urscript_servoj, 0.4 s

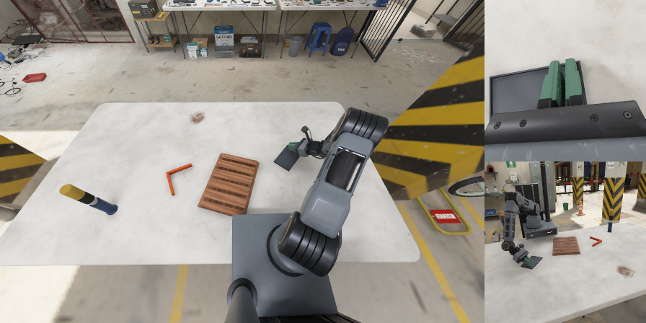R joints 31 57 97 83 55 32, 562 -124 37, 56 62 -55, 74 -67 0, 6. Torso joints 478. Base. Camera 11 164 733, 55 -2 -83, -3 -100 0
servoj([0.5483, 0.9877, 1.6901, 1.4530, 0.9672, 0.5518])
rq_move(239)
set_torso([0.478])
set_base([0.000, 0.000, 0.0000])

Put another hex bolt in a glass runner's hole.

servoj([0.3813, 0.7709, 1.8788, 1.3858, 0.7417, 0.6554])
rq_move(255)
